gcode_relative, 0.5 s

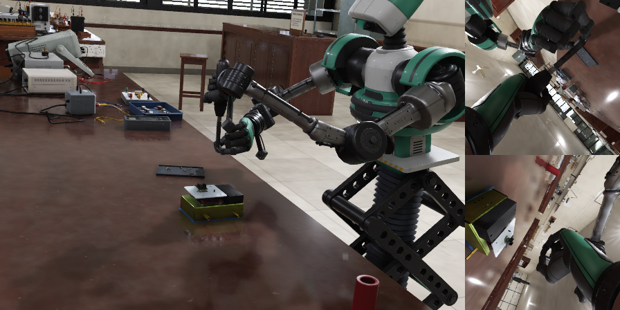R 598 48 163, 97 7 -24, -7 100 2, 0, tips 18 41 106, 19 53 108, 7 45 64, -10 42 57, -22 41 52. L 624 -8 302, 50 -86 -12, 85 46 24, 0, tips 35 -62 103, 20 -36 70, 5 -35 71, -9 -30 67, -21 -28 66. Base. Camera 1106 1400 540, -37 -89 -26, -93 36 8

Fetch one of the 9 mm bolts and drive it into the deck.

T1 G91 G1 X-0.1 Y-0.3 Z-2.0 A0.2 B-0.2 C-2.3 S0.0
